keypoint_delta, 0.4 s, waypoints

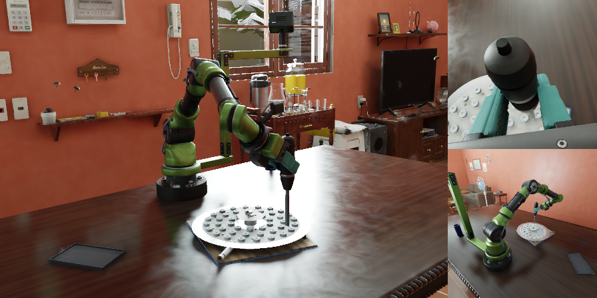R 143 278 1077, 58 62 53, 67 -1 -74, 36. Camera 1228, -1 21 98, 100 3 0

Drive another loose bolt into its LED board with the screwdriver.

R521500512508499494495499508
